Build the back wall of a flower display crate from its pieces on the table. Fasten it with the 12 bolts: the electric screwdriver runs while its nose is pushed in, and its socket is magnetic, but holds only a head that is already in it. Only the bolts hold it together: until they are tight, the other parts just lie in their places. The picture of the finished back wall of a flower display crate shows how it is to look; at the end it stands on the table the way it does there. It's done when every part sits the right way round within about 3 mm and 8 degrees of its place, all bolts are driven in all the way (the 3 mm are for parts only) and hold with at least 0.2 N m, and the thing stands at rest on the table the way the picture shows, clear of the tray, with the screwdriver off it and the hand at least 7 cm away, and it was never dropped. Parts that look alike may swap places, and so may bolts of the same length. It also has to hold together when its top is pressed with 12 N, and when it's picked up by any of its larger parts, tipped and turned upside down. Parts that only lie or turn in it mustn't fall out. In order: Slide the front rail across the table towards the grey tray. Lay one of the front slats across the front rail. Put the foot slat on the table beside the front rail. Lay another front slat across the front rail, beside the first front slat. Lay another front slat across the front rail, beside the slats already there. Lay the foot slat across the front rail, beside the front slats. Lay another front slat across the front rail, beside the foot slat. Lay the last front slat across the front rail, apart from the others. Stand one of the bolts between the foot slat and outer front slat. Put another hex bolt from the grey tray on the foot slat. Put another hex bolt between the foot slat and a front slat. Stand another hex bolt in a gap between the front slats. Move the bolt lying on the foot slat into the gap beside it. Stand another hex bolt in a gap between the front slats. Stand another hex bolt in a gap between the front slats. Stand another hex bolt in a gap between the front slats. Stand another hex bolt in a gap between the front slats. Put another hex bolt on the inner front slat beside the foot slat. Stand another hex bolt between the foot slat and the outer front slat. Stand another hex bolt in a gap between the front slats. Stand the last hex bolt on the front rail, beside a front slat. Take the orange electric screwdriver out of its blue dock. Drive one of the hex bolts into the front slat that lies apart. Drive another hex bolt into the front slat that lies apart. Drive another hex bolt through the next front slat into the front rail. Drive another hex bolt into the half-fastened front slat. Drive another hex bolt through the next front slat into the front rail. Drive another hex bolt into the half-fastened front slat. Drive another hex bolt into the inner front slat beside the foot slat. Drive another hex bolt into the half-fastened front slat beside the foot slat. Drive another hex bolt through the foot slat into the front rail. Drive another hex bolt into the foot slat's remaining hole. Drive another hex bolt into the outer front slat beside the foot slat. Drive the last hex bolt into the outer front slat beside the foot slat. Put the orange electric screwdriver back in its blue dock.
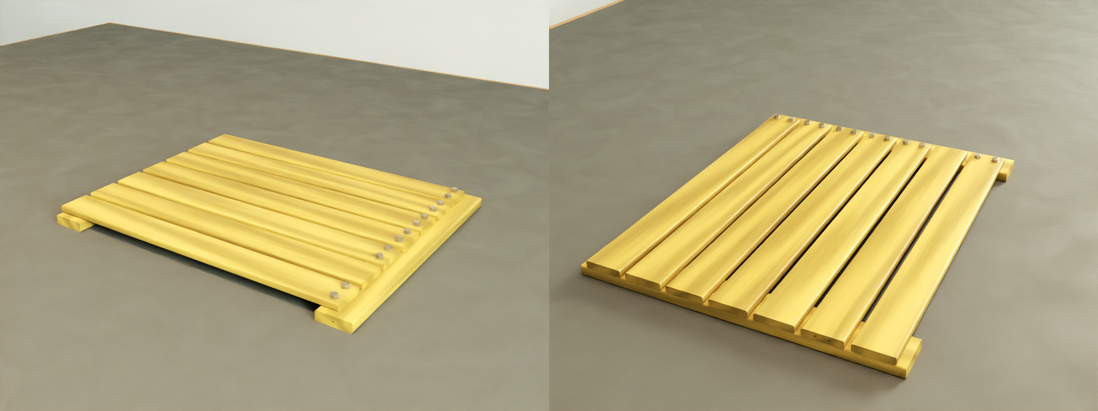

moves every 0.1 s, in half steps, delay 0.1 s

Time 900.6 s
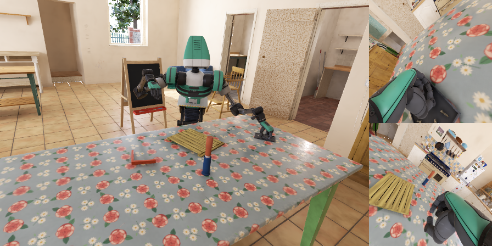C522 R458598595513597479550475417002t518535606i518559608m506544574r490540566l479539559e409609684 L657661592501600500427501568000t518459605i519446607m507455563r490457556l478458551e624637689

hold
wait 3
L500500500
L500494500
L500484500
L495476497
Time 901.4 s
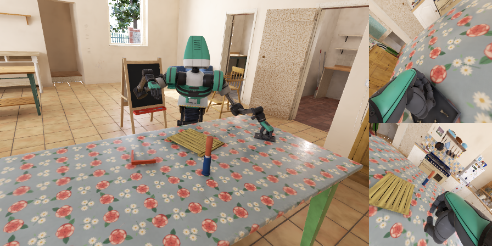C522 R458598595513597479551475417002t518535606i518559608m506544574r490540566l479539559e409609684 L657660592501600500427500568000t518459605i519446607m507455563r490457556l478458551e624637689

L487472497
L478470492
L469470490
L461472488
L454476485500502500500
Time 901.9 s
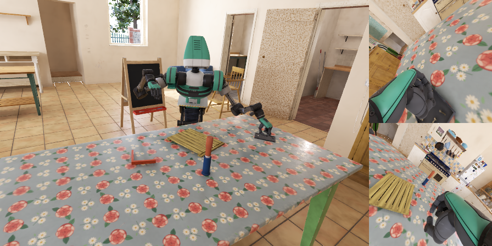C522 R458598595513597479551475417002t518535606i518559608m506544574r490540566l479539559e409609684 L651653590501600500427501568000t518459605i519446607m507455563r490457556l478458551e624636686

L450480484500508500500l500500499
L447486482500512500500
L445492481500518500500
L443498481500522500500
L441502482500524500500
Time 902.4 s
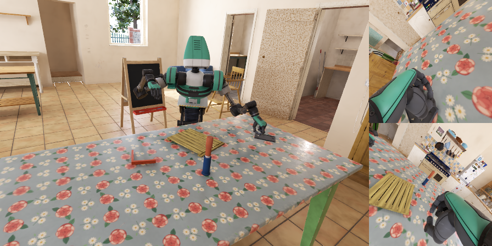C522 R458598595513597479551475417002t518535606i518559608m506544574r490540566l479539559e409609684 L639649586501600500433501574000t518459605i519446607m507455563r490457556l478458551e621636682

L439502480500524500500t500496498
L441502480500524500500
L441502480500526498500
L441502480500526498500
L441502480500524500500
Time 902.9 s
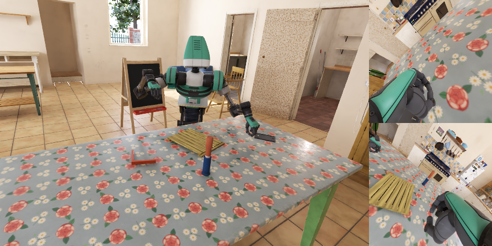C522 R458598595513597479551475417002t518535606i518559608m506544574r490540566l479539559e409609684 L621650580503600500454501589000t518459605i519446607m507455563r490457556l478458550e618637679

L441500480500524500500
L441498480500526500500
L439500482500526500500
L439502480500524500500
L439504480500524500500
